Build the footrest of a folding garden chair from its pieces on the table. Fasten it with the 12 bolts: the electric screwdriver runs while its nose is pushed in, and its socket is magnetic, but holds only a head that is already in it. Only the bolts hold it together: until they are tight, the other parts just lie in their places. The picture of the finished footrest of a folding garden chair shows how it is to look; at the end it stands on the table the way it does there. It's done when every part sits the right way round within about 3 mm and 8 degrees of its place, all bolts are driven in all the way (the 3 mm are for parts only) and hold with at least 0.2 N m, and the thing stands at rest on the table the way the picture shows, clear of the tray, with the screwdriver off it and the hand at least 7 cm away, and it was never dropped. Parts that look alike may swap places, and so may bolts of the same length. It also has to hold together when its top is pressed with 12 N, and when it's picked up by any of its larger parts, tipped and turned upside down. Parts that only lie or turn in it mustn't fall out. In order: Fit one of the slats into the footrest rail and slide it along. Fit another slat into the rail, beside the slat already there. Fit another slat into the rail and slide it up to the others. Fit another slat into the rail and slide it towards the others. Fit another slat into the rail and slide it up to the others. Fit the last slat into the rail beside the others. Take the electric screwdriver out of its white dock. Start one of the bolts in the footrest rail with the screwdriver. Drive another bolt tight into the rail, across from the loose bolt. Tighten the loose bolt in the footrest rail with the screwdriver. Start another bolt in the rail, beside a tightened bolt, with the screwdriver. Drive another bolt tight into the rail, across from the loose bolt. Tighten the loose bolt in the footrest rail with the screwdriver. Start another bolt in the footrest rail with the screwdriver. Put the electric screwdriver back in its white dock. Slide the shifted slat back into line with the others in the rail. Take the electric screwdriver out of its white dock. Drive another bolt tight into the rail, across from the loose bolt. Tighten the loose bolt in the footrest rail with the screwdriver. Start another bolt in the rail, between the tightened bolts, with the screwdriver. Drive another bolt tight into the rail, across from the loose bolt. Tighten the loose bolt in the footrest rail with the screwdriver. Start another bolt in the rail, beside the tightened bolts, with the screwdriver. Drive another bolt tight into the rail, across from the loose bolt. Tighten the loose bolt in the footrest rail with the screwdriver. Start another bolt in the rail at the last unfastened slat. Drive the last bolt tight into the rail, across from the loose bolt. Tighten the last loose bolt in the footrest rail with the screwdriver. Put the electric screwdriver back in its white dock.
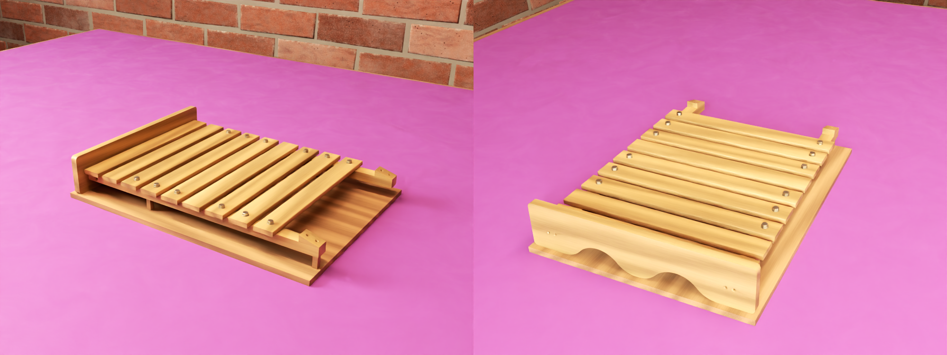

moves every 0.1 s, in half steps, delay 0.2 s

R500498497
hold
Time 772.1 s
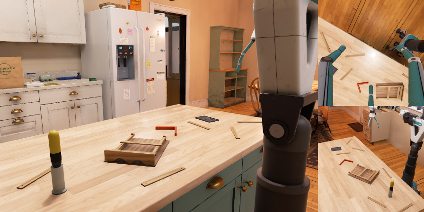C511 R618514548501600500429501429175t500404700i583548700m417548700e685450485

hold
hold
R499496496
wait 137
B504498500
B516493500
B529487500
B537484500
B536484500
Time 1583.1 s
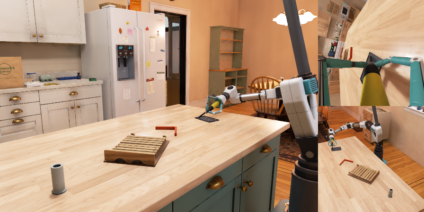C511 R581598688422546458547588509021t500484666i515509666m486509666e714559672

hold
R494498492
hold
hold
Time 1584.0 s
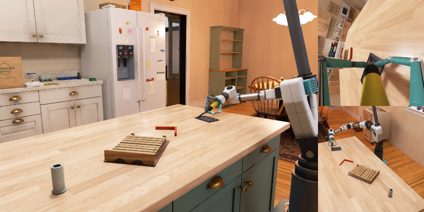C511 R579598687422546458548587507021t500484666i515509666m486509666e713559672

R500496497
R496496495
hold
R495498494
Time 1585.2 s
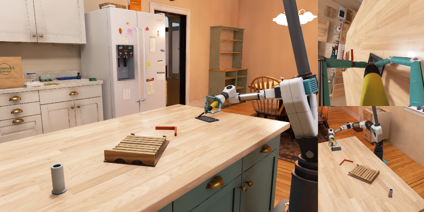C511 R579598687423547458552585500021t500485666i515510666m486509666e713558672

R509488498
R512484498
R513484494
R512484490
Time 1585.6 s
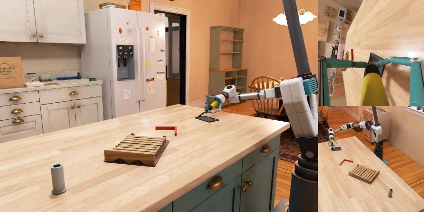C511 R580597687423547457552585500021t500485666i515510666m486509666e714558672

R509488489
R505490491
hold
hold
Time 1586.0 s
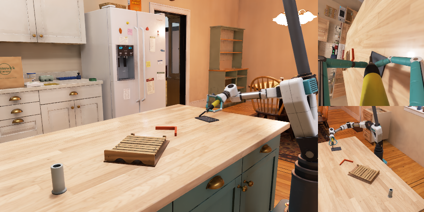C511 R581595686423547457552585500021t500485666i515510666m486509666e716557672

hold
hold
hold
hold
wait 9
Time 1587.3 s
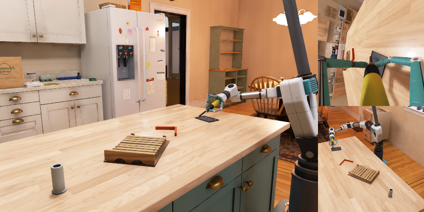C511 R581595686423547457552585500021t500485666i515510666m486509666e716557672

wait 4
R502486499
R502468499
R502448499
R502432496
R502432496
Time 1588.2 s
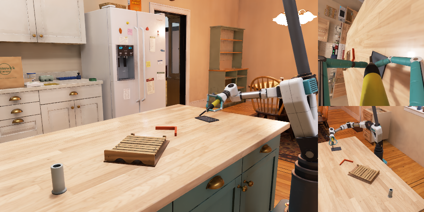C511 R582593686423547457552585500021t500485666i515510666m486509666e716555672

R502442496
R502460496
R500476497
hold
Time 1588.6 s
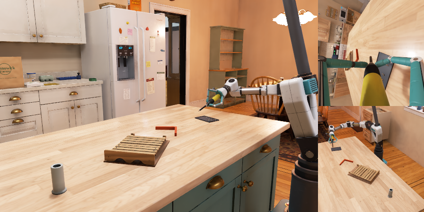C511 R582583686423547458552585500021t500485666i515510666m486509666e716552673

hold
hold
hold
hold
B500502500
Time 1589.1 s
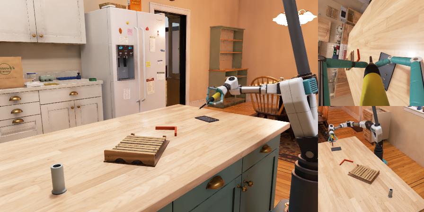C511 R582581686423547457552585500021t500485666i515510666m486509666e716552673

B500509500
B500518500
B500527500
B500536500
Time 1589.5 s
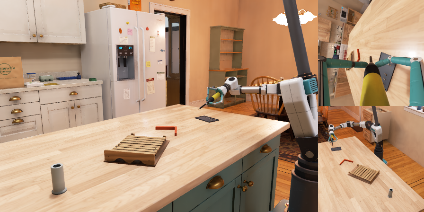C511 R580582685422546457552586499021t500485666i515510666m486509666e714552670

B500544500
B500550500
B501555500
B501559501
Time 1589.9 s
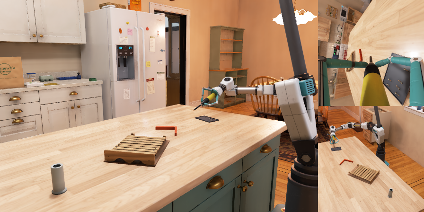C511 R566581669423547457552585500021t500485666i515510666m486509666e700551657

B500563501
B500567500
Rt500517489 B500571500
B500572501
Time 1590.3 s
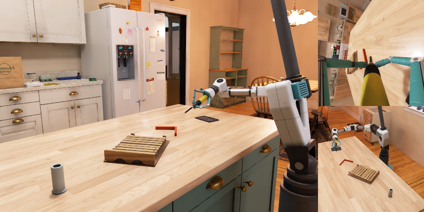C511 R550581654423547457552585500021t500485666i515510666m486509666e687552643

B500571501
B501569500
B501566500
B500561500
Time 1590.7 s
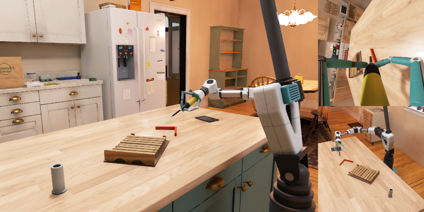C511 R527581630423547457552585500021t500485666i515510666m486509666e665552621

B500556500
B500551501
B500545501
B500538500
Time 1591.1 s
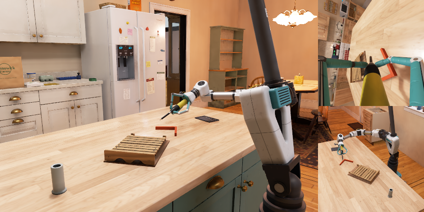C511 R509581611423547457552585500021t500485666i515510666m486509666e643552598

B501530500
B500521500
B500512500
hold
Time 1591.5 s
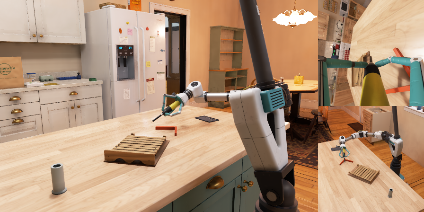C511 R498581600423547457552585500021t500485666i515510666m486509666e634552588

hold
hold
hold
hold
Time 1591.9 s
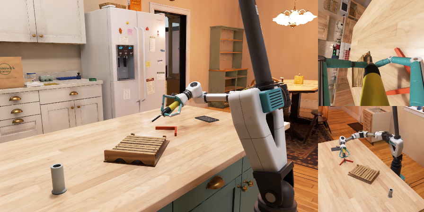C511 R499581601423547457552585500021t500485666i515510666m486509666e633552588

hold
hold
hold
hold
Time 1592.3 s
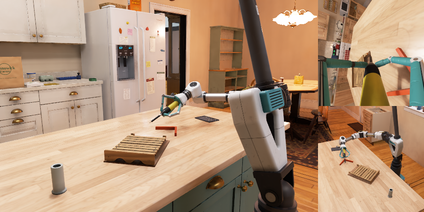C511 R497581599423547457552585500021t500485666i515510666m486509666e632552587

hold
hold
hold
hold
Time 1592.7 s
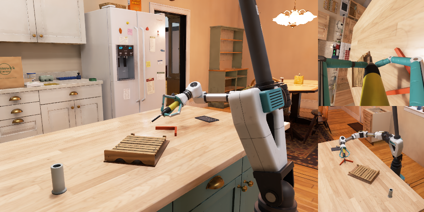C511 R499581601423547457552585500021t500485666i515510666m486509666e633552588

R498494494 B500500500
hold
hold
hold
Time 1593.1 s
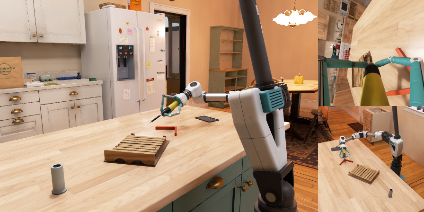C511 R498581600423547457552585500021t500485666i515510666m486509666e633552588

hold
hold
hold
hold
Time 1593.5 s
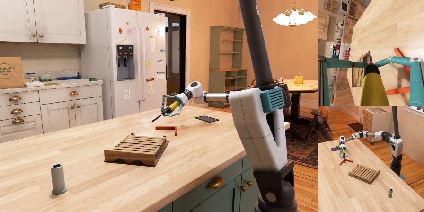C511 R499581601423547457552585500021t500485666i515510666m486509666e633552588

Ri470485476
hold
hold
Ri471485477
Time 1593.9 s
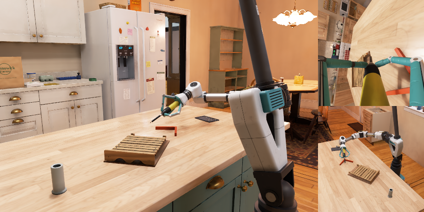C511 R498581601423547457552585500021t500485666i515510666m486509666e633552588

hold
hold
hold
hold
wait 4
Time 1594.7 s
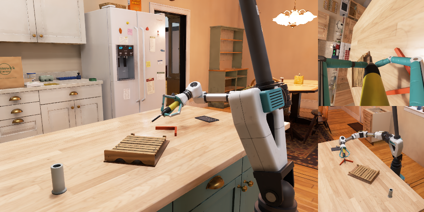C511 R499581601423547457552585500021t500485666i515510666m486509666e633552588

hold
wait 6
R498488491505500496500
R488474479512496490500
R472456461524492482500m526487482
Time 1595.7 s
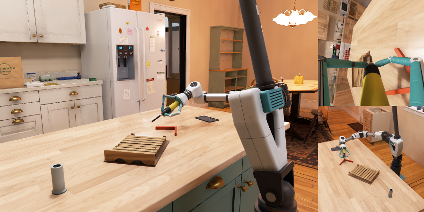C511 R499581601423547457552585500021t500485666i515510666m486509666e633552588

R455444436537488472500
R440438415546484464500
R428444398548482460500
R422454391545480460500
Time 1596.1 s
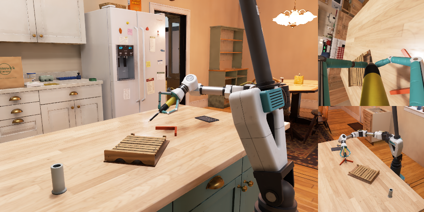C511 R493575592433563462562576518021t500484666i515510666m486509666e625542590

R417466384543480461500i470485476m526488482e356408490
R414474384540480464500
R414480384539480462500
R414486384536478462500
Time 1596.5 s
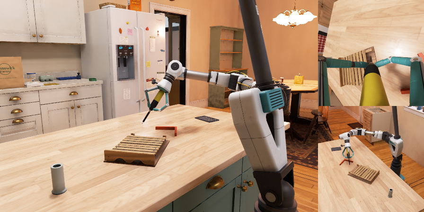C511 R480571575453584474573554542021t500484666i515510666m486509666e602527589

R413490383535476461500e320426418
R414498384535474458500
R416508393534472456500
R425516407532474458500
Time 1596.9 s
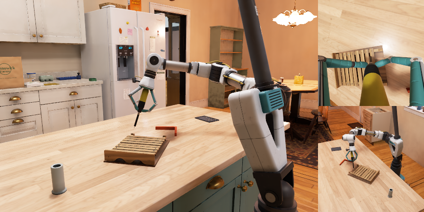C511 R469571559473595485575530559021t500484666i515510666m486509666e579517581

R441520429526478465500
R463516453519484476500
R482508476510492487500
hold
